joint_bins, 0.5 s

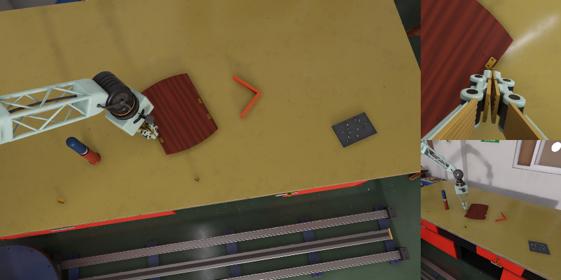R joints 58 52 75 -9 47 -99, 521 -846 78, -4 -16 -99, -74 67 -7, 0. Torso joints 25. Base. Camera 102 -1008 1235, 29 -4 -95, -15 -99 -1

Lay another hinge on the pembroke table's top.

147 139 106 208 158 94 0 128 128 128 128
